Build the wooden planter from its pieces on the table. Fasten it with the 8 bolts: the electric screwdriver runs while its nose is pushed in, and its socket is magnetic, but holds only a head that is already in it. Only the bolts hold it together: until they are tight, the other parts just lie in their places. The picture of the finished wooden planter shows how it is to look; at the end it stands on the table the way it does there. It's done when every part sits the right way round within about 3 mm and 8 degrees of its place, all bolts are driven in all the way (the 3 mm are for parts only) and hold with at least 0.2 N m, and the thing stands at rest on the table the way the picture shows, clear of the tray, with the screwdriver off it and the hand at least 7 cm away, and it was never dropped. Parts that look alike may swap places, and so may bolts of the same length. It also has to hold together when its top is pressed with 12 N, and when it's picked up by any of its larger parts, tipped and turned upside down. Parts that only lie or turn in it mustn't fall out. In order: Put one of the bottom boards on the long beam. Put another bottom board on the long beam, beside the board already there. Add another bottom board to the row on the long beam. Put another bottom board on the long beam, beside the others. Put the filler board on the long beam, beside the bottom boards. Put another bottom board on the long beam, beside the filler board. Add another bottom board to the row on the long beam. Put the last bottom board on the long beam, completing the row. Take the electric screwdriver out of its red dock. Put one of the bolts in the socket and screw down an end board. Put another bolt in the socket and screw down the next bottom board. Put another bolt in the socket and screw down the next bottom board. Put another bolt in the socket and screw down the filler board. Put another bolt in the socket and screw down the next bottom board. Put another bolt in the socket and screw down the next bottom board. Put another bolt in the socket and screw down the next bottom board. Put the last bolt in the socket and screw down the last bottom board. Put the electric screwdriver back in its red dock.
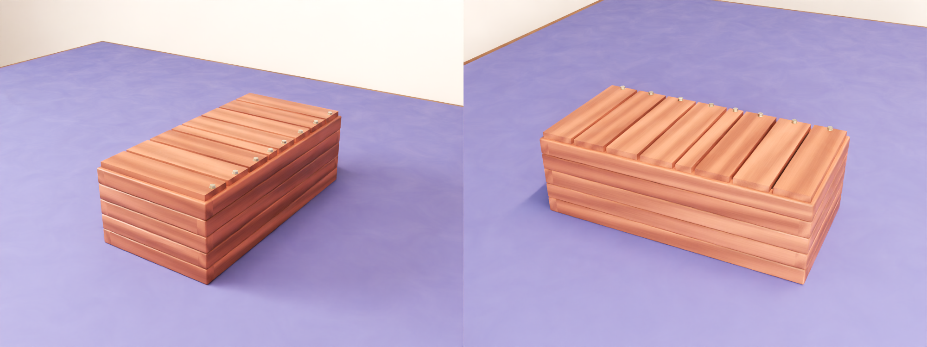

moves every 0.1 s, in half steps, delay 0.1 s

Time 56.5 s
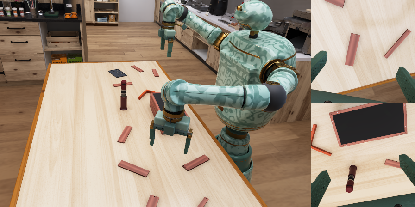C530 R524600557500600498527498404110e546558624 L524635406501600500596499472110e597578406

B518529500
B515524500
B511519499
B508513500
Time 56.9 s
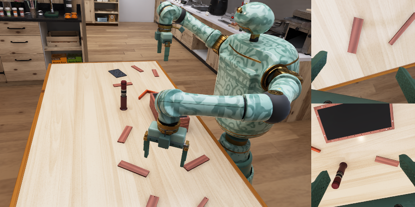C530 R520600543500600498527498404110e542558610 L520635392501600500596499472110e593578392

B504506500
hold
hold
hold
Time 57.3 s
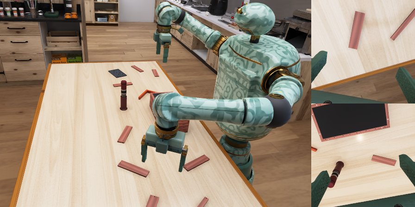C530 R519600539500600498527498404110e541558606 L518635388501600500596499472110e592578388

hold
hold
hold
hold
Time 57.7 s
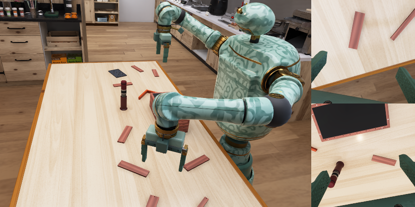C530 R519600539500600498527498404110e541558606 L518635388501600500596499472110e592578388

hold
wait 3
L501500502500500500497
L500516504
L499538510500500500488
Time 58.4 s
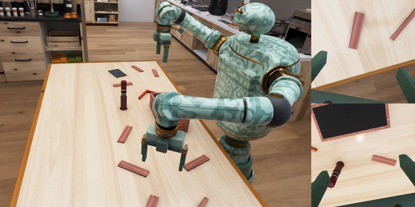C530 R519600539500600498527498404110e541558606 L518635389501600500596499472108e592578389

L496564518
L495580523500500500489
L496590525
L496592525499500503489
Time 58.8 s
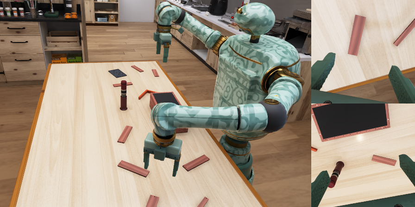C530 R519600539500600498527498404110e541558606 L517650393502600500596498472085e589586389

L496596525
L495592523
L496588525
L496582525
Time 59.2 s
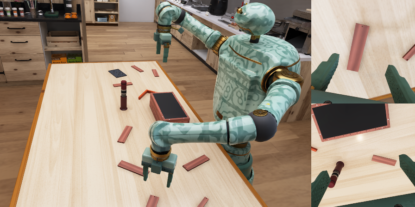C530 R519600539500600498527498404110e541558606 L516668397501600500596499472074e587594391

L497564520
L497542511500500500503
L500522504
L501508502501500502496
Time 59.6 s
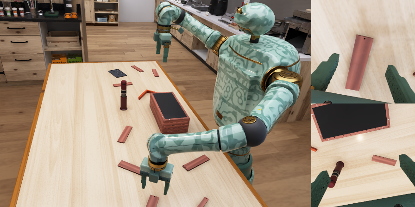C530 R519600539500600498527498404110e541558606 L515682401501600500596499472077e584602395

hold
hold
hold
hold
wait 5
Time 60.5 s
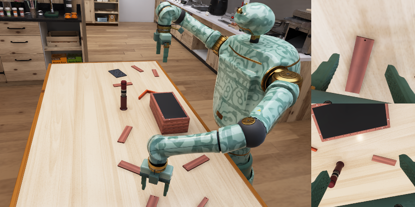C530 R519600539500600498527498404110e541558606 L515683401501600500596499472073e584603395

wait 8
L499510498500500500486
L499532494
L497552490499502498490
L494562489
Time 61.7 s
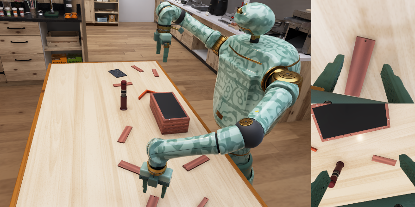C530 R519600539500600498527498404110e541558606 L515689400501600500596499472049e583607397

L496558493
L500544496
L501526497
hold
